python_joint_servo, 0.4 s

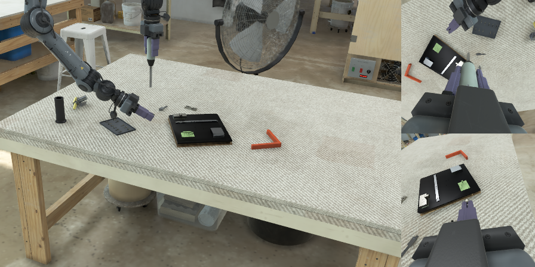R joints 28 21 -97 60 25 1 52, 447 -11 867, 61 63 -49, 72 -69 1, 2. L joints 88 19 -114 114 -68 -12 93, 347 65 1103, 0 -1 -100, -100 -1 0, 35. Torso joints 683. Base. Camera 1841 -1016 1663, -65 61 -45, 66 75 6
right.servo_j([0.480, 0.369, -1.701, 1.042, 0.437, 0.023, 0.905])
right.gripper.move(0.002)
left.servo_j([1.529, 0.328, -1.995, 1.988, -1.180, -0.212, 1.630])
left.gripper.move(0.035)
torso.move(0.683)
base.move(0.000, 0.000, 0.000)

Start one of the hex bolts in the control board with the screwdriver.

right.servo_j([0.482, 0.349, -1.723, 1.002, 0.486, 0.045, 0.943])
right.gripper.move(0.000)
left.servo_j([1.552, 0.304, -2.016, 1.989, -1.162, -0.196, 1.648])
left.gripper.move(0.000)
